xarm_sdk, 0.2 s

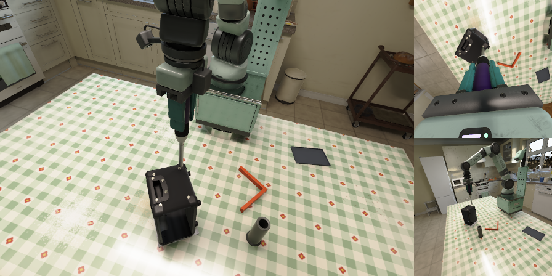R 458 -42 380, 2 -1 -100, -99 14 -2, 30. Camera 764 76 651, -70 -14 -70, -28 95 9
arm.set_servo_cartesian([458.2, -41.9, 379.8, -179.0, -0.4, -97.8])
arm.set_gripper_position(269)

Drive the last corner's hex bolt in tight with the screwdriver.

arm.set_servo_cartesian([458.2, -41.9, 380.6, -179.0, -0.5, -97.8])
arm.set_gripper_position(0)
